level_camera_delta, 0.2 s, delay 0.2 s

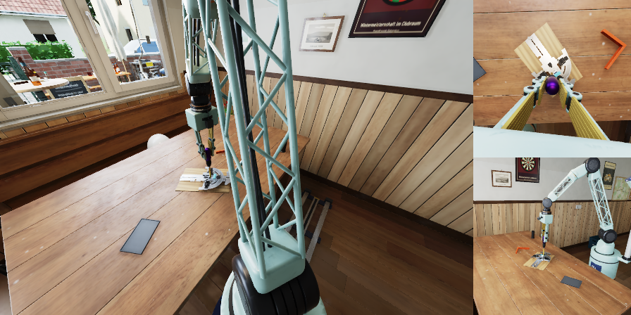R -154 479 682, 0 100 2, 73 -1 68, 34. Base. Head -56 37. Camera 1456, 0 60 80, 100 0 0

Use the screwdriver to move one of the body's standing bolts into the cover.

R501504500500500500466
